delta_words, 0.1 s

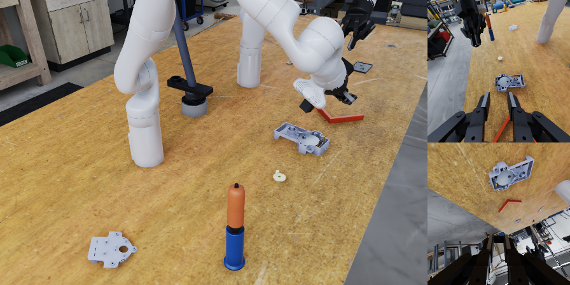R 319 435 878, 42 64 64, -60 -34 73, 17. L 415 395 1150, -43 63 -64, -74 16 65, 31. Camera 692, -1 56 83, 100 1 0

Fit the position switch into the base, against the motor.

R left 5 up 26 away 17 tipaway 9 tipright 5 close 17 L left 5 up 12 near 15 tipnear 3 ccw 4 tipleft 8
